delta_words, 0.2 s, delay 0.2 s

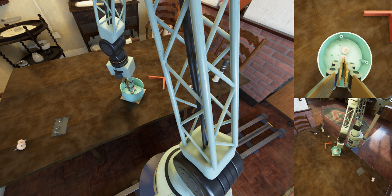R -113 585 539, 9 98 15, 95 -5 -29, 3. Base. Camera 670, 0 79 61, 100 0 0

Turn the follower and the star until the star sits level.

R right 6 up 1 away 5 tipnear 5 ccw 6 tipleft 4 close 3 B500500500
